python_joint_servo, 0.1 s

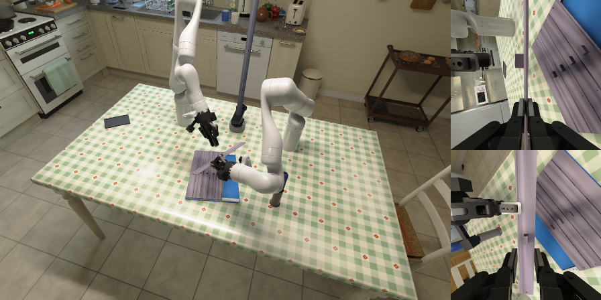R joints 82 12 58 129 -69 31 1, 385 -26 981, 29 50 -82, -41 -71 -58, 24. L joints 22 55 24 84 -70 97 -123, 474 12 928, -44 -78 -45, 23 39 -89, 3. Camera 1116 223 1705, -68 -18 -71, -29 96 4
right.servo_j([1.426, 0.212, 1.017, 2.256, -1.201, 0.539, 0.013])
right.gripper.move(0.024)
left.servo_j([0.376, 0.962, 0.423, 1.461, -1.214, 1.696, -2.144])
left.gripper.move(0.003)

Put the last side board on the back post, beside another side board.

right.servo_j([1.426, 0.226, 1.015, 2.250, -1.198, 0.544, 0.003])
left.gripper.move(0.000)
